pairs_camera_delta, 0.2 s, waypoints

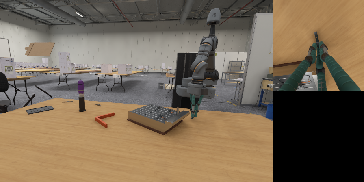R 359 149 816, -2 98 20, 98 5 -17, 10. Base. Camera 1086, 2 -98 -19

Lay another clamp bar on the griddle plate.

position x=+1 y=-53 z=-10 rotation rx=+0.1 ry=+0.0 rz=-0.1 grip=-10
